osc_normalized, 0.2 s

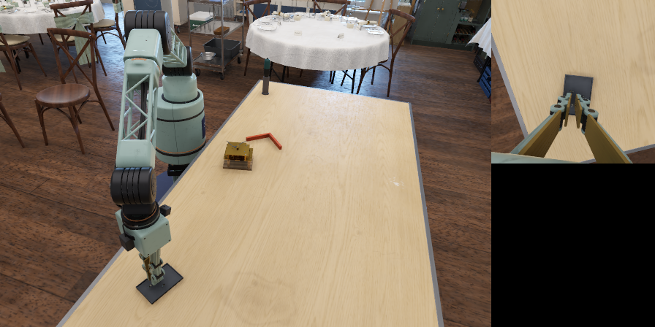R 20 -999 41, -1 1 -100, 67 -74 -1, 11. Base. Camera 215 -1587 867, 8 80 -59, 100 -8 2

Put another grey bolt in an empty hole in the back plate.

[-0.013, -0.018, -0.023, 0.000, 0.000, -0.053, 0.87, 0.000, 0.000, 0.000]
